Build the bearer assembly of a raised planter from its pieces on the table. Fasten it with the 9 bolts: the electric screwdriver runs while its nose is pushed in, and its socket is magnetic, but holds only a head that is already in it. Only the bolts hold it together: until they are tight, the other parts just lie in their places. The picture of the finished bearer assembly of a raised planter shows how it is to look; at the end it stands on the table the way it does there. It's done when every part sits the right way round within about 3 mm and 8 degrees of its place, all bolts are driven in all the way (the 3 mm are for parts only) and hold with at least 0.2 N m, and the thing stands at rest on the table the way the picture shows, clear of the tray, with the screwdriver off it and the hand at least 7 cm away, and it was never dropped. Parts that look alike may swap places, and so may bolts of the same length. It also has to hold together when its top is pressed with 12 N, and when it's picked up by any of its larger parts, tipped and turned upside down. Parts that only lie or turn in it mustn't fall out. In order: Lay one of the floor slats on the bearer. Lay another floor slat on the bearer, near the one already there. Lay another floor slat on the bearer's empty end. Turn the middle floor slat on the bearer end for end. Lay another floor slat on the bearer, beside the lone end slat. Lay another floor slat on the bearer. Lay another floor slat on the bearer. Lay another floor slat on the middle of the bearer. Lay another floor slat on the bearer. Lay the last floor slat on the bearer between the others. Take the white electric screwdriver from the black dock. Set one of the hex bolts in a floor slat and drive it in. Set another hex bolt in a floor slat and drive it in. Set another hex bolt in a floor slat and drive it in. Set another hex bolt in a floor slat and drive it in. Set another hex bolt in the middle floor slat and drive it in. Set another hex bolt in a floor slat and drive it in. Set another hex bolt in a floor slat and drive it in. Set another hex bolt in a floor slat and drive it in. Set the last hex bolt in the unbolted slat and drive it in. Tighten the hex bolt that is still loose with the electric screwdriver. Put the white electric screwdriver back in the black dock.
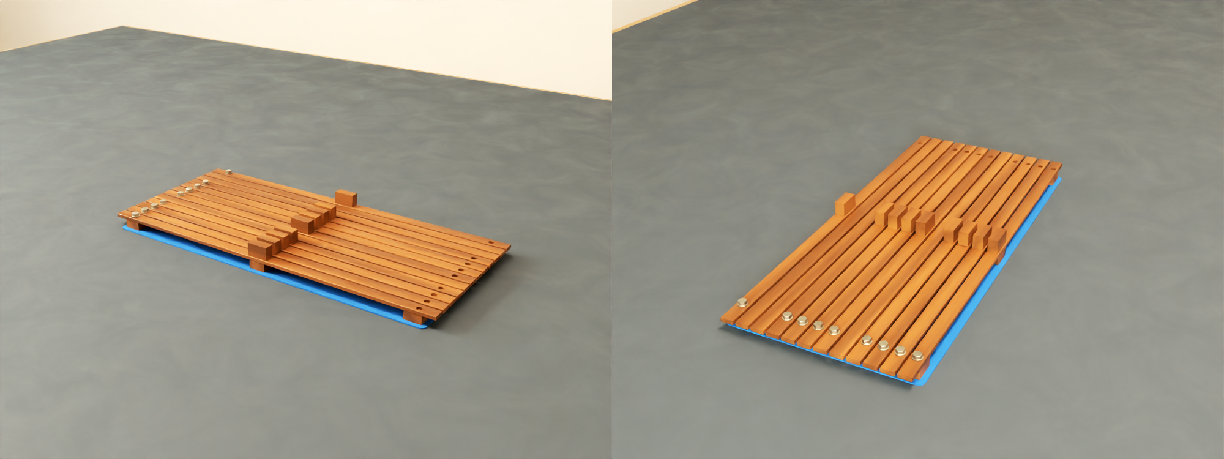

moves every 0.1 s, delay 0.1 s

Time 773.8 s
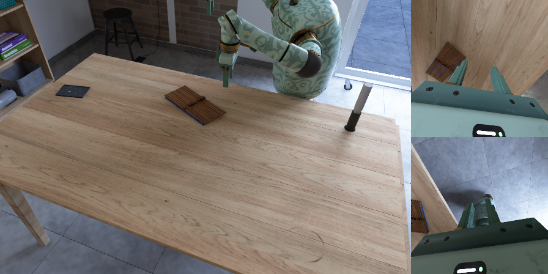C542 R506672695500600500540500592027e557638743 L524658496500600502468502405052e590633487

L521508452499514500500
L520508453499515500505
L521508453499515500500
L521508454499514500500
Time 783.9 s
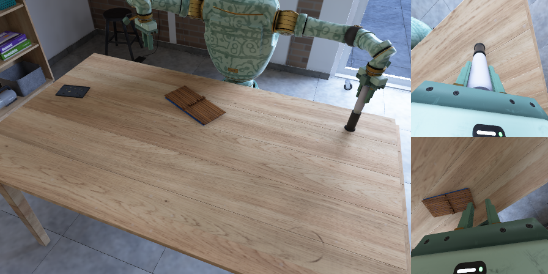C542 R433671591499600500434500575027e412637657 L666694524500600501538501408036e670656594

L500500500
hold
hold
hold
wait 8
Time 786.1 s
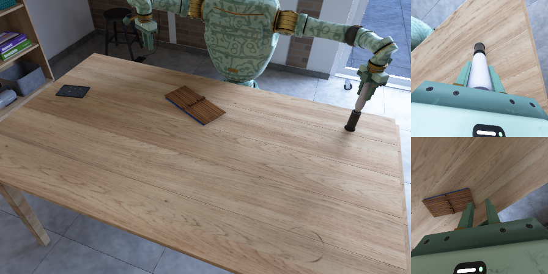C542 R433671591499600500434500575027e412637657 L667687524500600501539501408036e669654592

L499462500
L498466500
L497470500500501500500
L494472499500502500500
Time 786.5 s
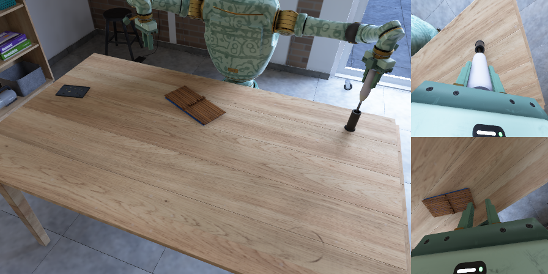C542 R433671591499600500434500575027e412637657 L666672524500600501538501408035e667649588

L484476497499505500500
L471479496499509500500
L460488494500512499500
L453495491500514500500e490486489
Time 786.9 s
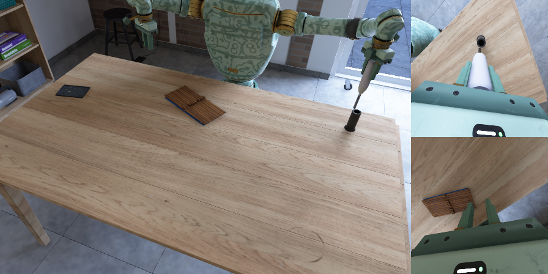C542 R433671591499600500434500575027e412637657 L657664522500600500529500404035e664642585

L449500490500515500500
L449502491500516500500
L449501494500516501500
L448500496500516501500e485489486
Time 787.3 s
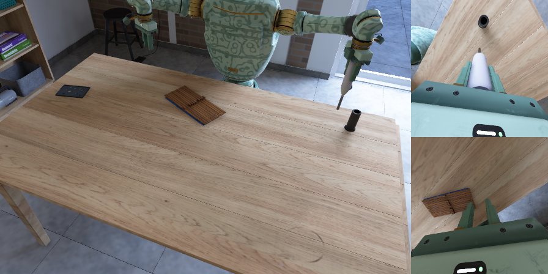C542 R433671590499600500434500575027e412637657 L633664518500600501504501400035e659638579

L448501499499516500500
L448501502499516500500
L447501505500515501500
L447500508500515501500
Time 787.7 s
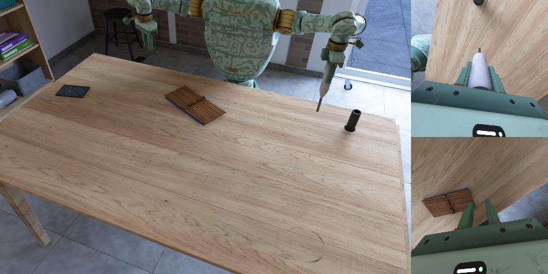C542 R433671591499600500434500575027e412637657 L614665517501600500484501401035e652634572

L448500510500516501500
L449500512500516501500
L450501514500516500500e478490487
L450501517500516500500
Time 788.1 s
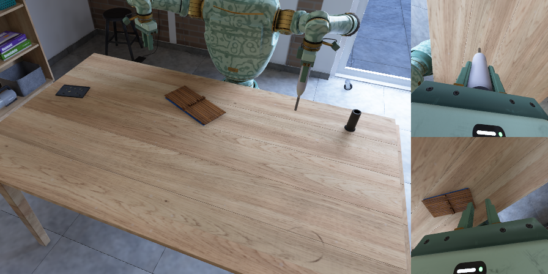C542 R433671590499600500434500575027e412637657 L592666521501600501462501408035e643630566

L452501521500516501500
L453502524500515501500
L454502526500515500500
L455501528500516500500
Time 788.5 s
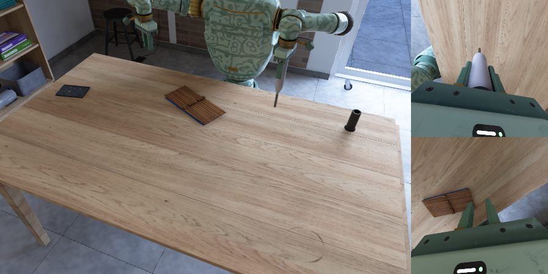C542 R433671590499600500434500575027e412637657 L571668529501600501442501419035e632628561

L459500527500515501500
L464500524500513501500
L472500519500510501500
L481499514500507501500
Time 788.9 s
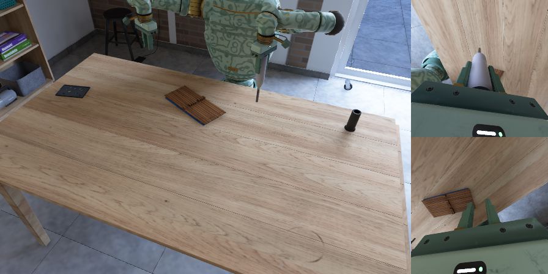C542 R433671591499600500434500575027e412637657 L555669540501600500426501433035e622626557

L490499508
L497498503500501500500
hold
hold
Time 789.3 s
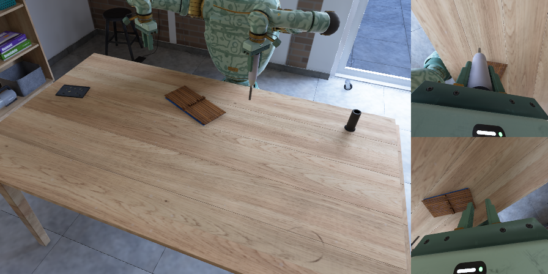C542 R433671590499600500434500575027e412637657 L551669542501600501423501436035e620626557

hold
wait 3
B501497502
B502488507
B504475514
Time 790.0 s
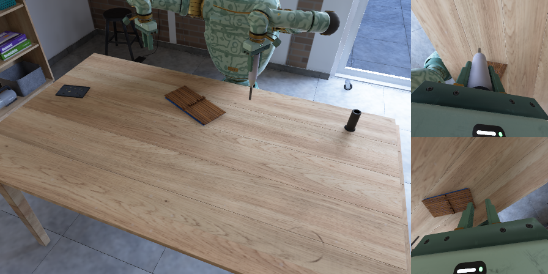C542 R433671590499600500433500574027e410637656 L551669542500600501424501435035e619626558

B507462520
B509452526
B511444531
B512440533
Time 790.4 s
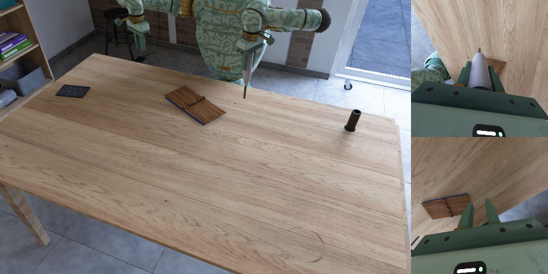C542 R421671586499600500428500570027e392637649 L542669546501600501428501431035e608626567

B512438534
B512440533
B511445530
B509453525
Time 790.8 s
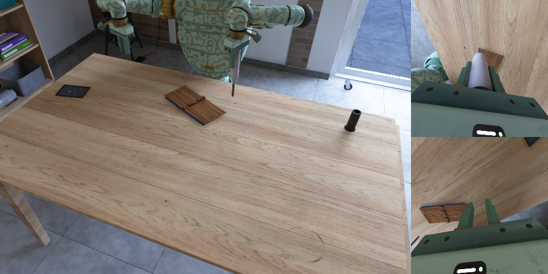C542 R403672577500600500421500562027e370637638 L527669550501600501436501423035e593626577

B506463520
B504476513
hold
hold
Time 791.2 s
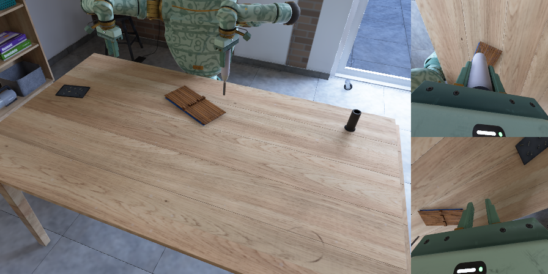C542 R396672573500600500419500558027e361637633 L521669551501600501439501421035e586626581

hold
hold
hold
hold
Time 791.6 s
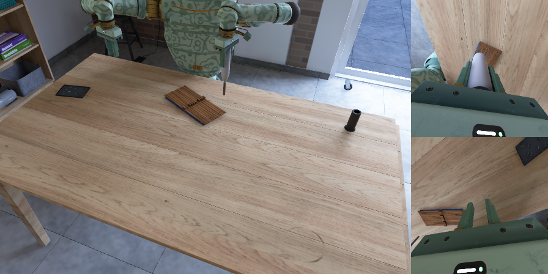C542 R396672573500600500419500559027e361637633 L521669551501600501439501421035e586626581

hold
hold
hold
hold
hold
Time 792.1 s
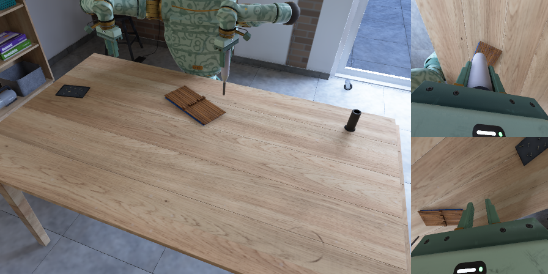C542 R396671573500600500419500559027e361637633 L522669551500600501439501421035e586626581

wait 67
R498501502
R493506503
R485512505500499500503
R477519508500498500500
R471524510500497500492
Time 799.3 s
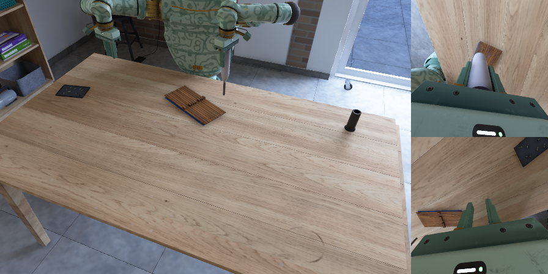C542 R392675574500600500418500558030e359641637 L522669551500600501439501421035e586626581

R468528511500497500500
R465530512500497500497
R463532512
R463532512499498501497
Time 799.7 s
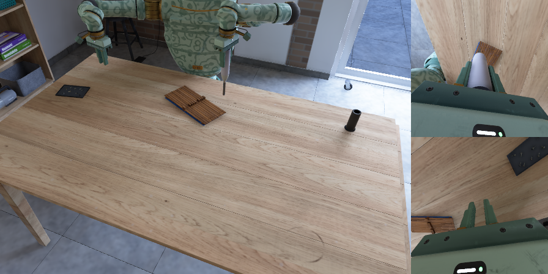C542 R376690579500600500416500554020e355649647 L522669551500600501439501421035e586626581

R463531512499497501500
R463530512500497500500
R463531512500497500500
R464531512500497501496
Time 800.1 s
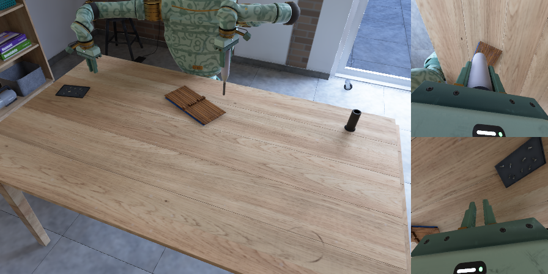C542 R360703583500600500413500550017e353654656 L522669551500600501439501421035e586626581

R464531512499497501500
R464531512499497500500
R463531512
R465529511500498501496
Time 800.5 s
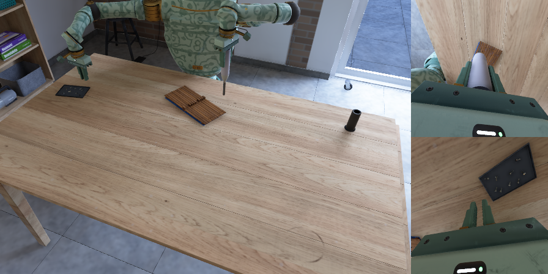C542 R346715588500600500412500547013e353656660 L522669551500600501439501421035e586626581

R470525509499497501500
R479521506
R489517504
R497512501
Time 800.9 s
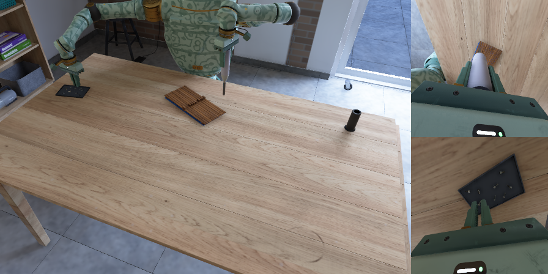C542 R334726591500600500410500544008e353658660 L522669551500600501439501421035e586626581

R500505500
R501500500500500500500
hold
hold
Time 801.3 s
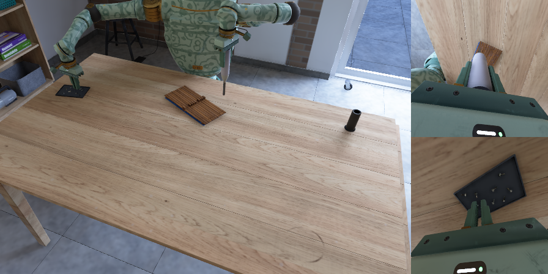C542 R334728591499600500410500544008e353658660 L522669551500600501439501421035e586626581

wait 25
R500500501
R500502500500501500500
R500504499500502500500
R501505499500502500500
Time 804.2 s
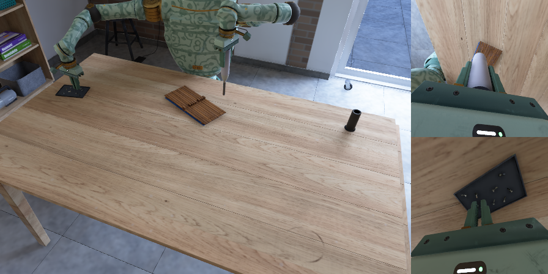C542 R334729591499600500411500545008e353658659 L522669551500600501439501421035e586626581

R501504499500502500500
R501504499500503500500
R501504499
R500505499500502500500
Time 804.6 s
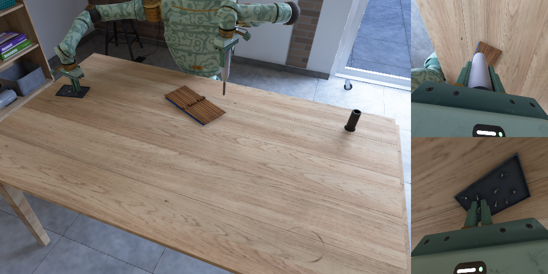C542 R335732590500600500412500548008e353659658 L522669551500600501439501421035e586626581

R500504500500502500500
R500504500500502500500
R501504499500502500500
hold
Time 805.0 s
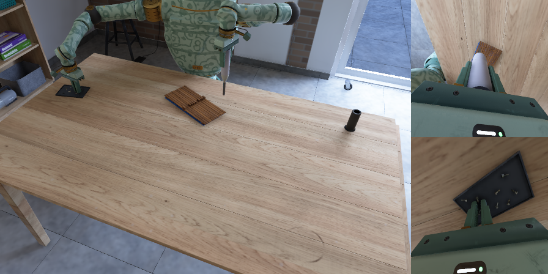C542 R335734590500600500414500551008e353660657 L522669551500600501439501421035e586626581

R500501501
R500501501
hold
R500501500
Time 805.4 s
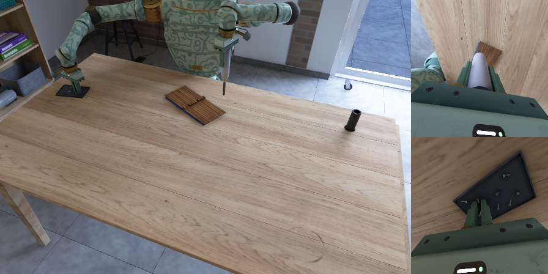C542 R335734589500600500414500551008e353660657 L522669551500600501439501421035e586626581

hold
R500499501
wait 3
R500500500
R500500500
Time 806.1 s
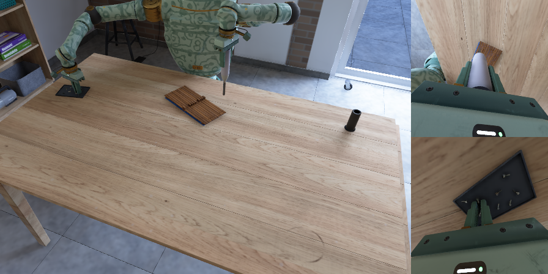C542 R335734589500600500414499551008e353660657 L522669551500600501439501421035e586626581

hold
hold
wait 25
R500499501500500500492
hold
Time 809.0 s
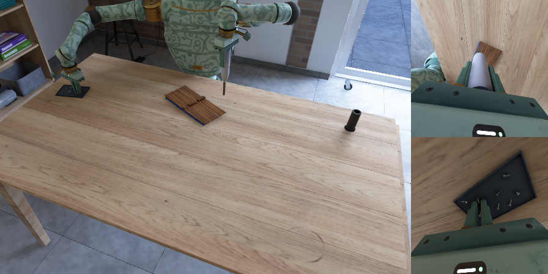C542 R335734589500600501414499551002e353660657 L522669551500600501439501421035e586626581

hold
R500494500
R500486500
R507481499498500501500
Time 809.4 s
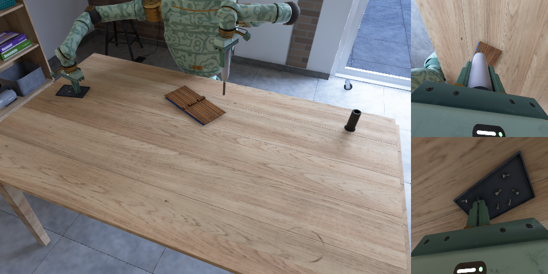C542 R335732589500600500414499551002e353659657 L522669551501600501439501421035e586626581

R518480497496498502500
R531486493494496503500
R542494490492495504500
R549499488491494504500
